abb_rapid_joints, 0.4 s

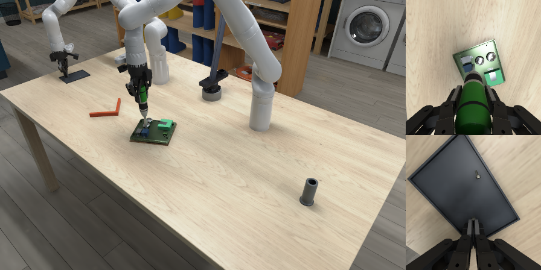R joints -75 57 -40 84 42 54 161, 383 -767 28, 0 0 -100, 66 75 0, 2. L joints 29 34 -20 83 12 65 27, 439 -6 198, 0 0 -100, -98 -19 0, 39. Camera 1103 897 831, -60 -52 -61, -66 75 0
T_ROB_R: MoveAbsJ [-75.1,57.2,-40.3,84.3,42.4,54.3,161.3], vmax, fine, tool0;
T_ROB_R: g_MoveTo 1.7;
T_ROB_L: MoveAbsJ [29.4,33.7,-20.0,83.2,12.2,65.1,27.4], vmax, fine, tool0;
T_ROB_L: g_MoveTo 39.4;

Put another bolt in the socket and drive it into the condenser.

T_ROB_R: g_MoveTo 0.0;
T_ROB_L: MoveAbsJ [29.2,33.6,-20.0,83.6,12.2,64.7,27.5], vmax, fine, tool0;
T_ROB_L: g_MoveTo 29.7;
